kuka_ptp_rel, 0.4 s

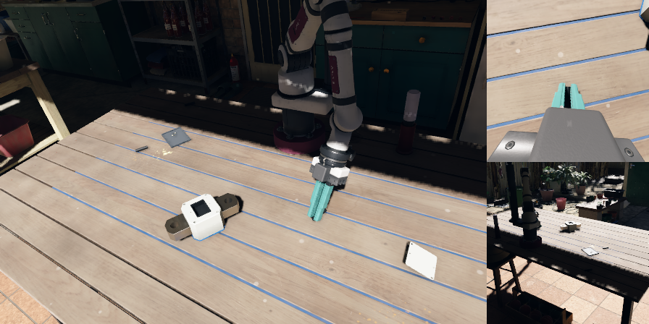R joints -47 39 127 -92 27 139, 314 195 22, 42 -13 -90, -29 -96 1, 10. Camera 872 454 650, -63 -51 -59, -54 83 -14

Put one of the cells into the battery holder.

PTP_REL {A1 -0.22, A2 -3.71, A3 0.60, A4 6.96, A5 0.66, A6 -7.75}
GRIP(6.0)
